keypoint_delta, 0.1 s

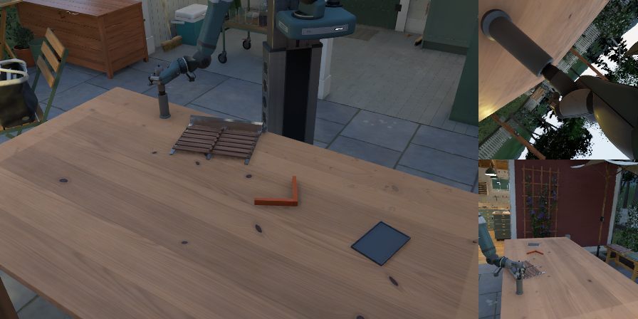R -381 715 1669, -97 11 21, -20 10 -97, 0, tips 35 63 103, 20 37 69, 5 35 70. Base. Camera 880, -1 55 83, 100 1 0

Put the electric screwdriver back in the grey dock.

R500502500500502500500502500t499502499i501510486m500509487 B500500500
